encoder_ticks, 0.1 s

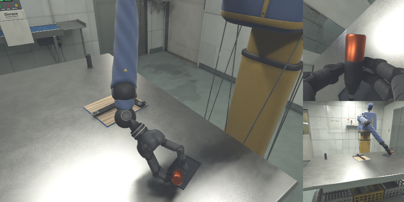R joints 76 7 -138 65 7 41 -149, 721 192 78, -35 74 -58, 67 -24 -70, 28, tips 0 -26 176, 15 25 177, -15 25 178. Torso joints 947. Base. Camera 1064 524 669, -48 -69 -54, -82 57 0
2911,2127,473,2786,2130,2514,356,28,0,-26,176,15,25,177,-15,25,178,947,0,0,2048

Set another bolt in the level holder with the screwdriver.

2911,2122,476,2778,2129,2519,360,13,0,-7,169,15,9,172,-15,9,173,948,0,0,2048
